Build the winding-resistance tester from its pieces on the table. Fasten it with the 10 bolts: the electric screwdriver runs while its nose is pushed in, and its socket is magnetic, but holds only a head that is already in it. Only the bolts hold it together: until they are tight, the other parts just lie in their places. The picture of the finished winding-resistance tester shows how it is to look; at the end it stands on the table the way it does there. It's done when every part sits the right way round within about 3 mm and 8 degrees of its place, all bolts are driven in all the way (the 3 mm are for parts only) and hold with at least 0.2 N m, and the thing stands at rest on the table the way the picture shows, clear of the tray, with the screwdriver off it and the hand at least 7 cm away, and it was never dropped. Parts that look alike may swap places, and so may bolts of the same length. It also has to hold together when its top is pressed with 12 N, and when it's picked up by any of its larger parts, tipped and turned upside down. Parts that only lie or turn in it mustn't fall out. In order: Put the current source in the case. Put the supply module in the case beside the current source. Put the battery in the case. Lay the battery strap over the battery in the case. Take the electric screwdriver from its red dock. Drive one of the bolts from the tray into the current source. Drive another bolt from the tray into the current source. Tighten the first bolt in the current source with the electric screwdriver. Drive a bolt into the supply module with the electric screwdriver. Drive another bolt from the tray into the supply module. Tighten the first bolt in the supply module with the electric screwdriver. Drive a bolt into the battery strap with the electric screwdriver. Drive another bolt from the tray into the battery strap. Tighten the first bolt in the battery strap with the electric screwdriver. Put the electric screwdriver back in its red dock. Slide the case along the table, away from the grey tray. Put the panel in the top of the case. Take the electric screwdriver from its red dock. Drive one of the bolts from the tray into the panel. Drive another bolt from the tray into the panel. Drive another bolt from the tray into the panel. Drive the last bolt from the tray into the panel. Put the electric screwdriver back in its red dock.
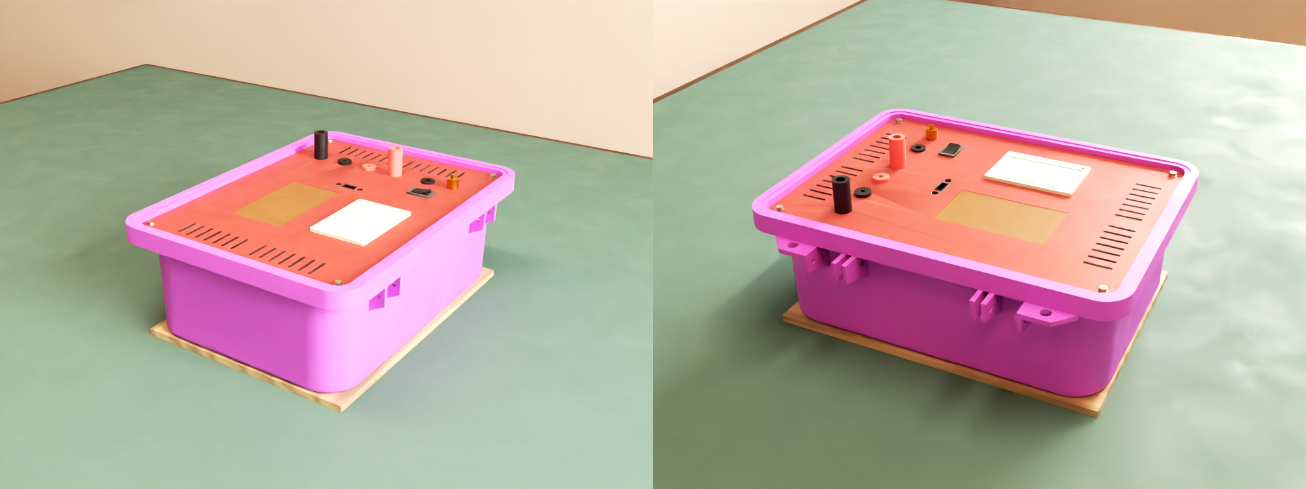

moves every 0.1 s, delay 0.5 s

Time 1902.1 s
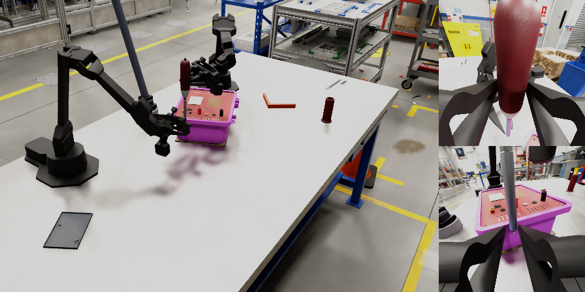C531 R475683593532532589594503465018 L473648590424529442439499579035

hold
hold
hold
hold
hold
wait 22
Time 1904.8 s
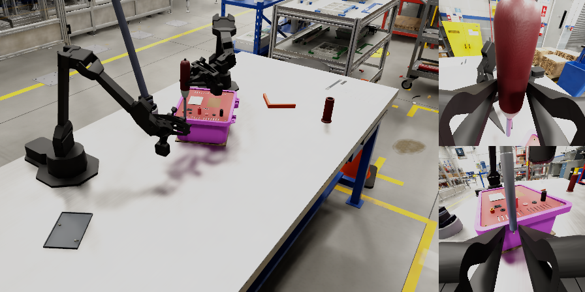C531 R475683593532532589594503465018 L473648590424529442439499579035

hold
hold
hold
hold
hold
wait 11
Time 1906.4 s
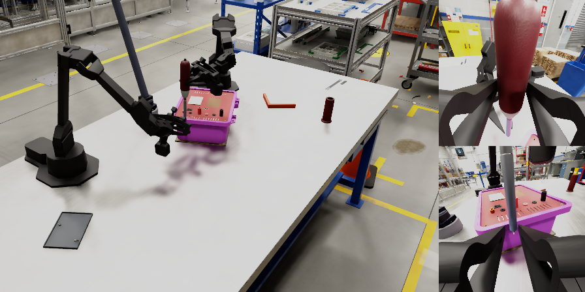C531 R475683593532532589594503465018 L473648590424529442439499579035

hold
hold
hold
hold
hold
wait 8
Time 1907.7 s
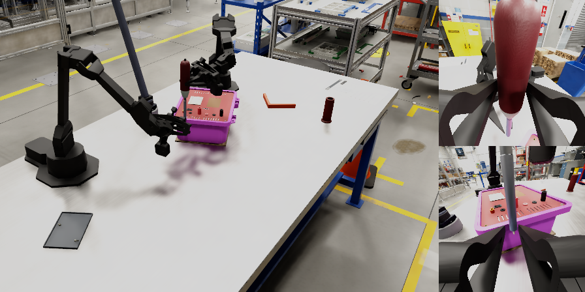C531 R475683593532532589594503465018 L473648590424530442439499579035

hold
hold
hold
hold
hold
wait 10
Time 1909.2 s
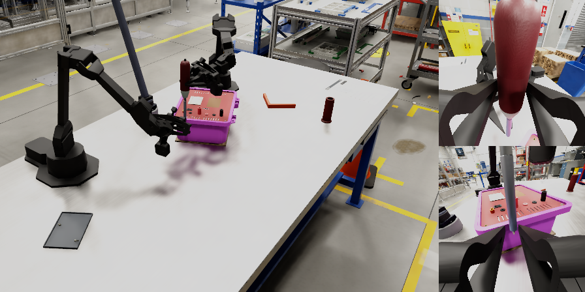C531 R475683593532532589594503465018 L473648590424530442439498579035

hold
hold
hold
hold
hold
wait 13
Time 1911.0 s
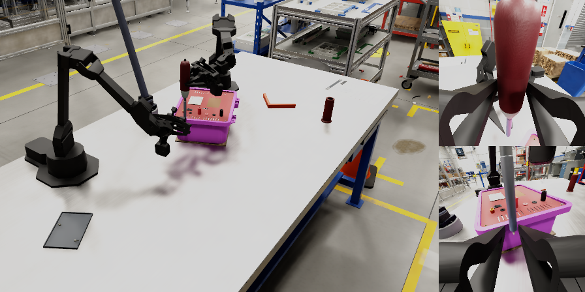C531 R475683593532532589594503465018 L473649590424530442439498579035

hold
hold
hold
hold
hold
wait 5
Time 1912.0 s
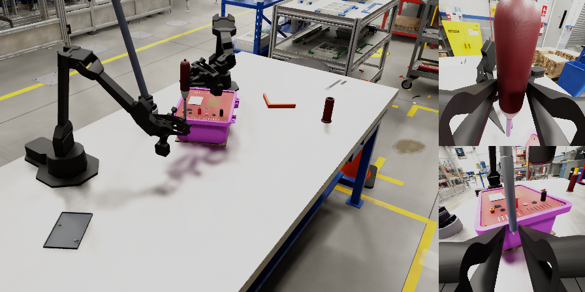C531 R475683593532532589594503465018 L473649590424530442439498579035

hold
hold
hold
hold
hold
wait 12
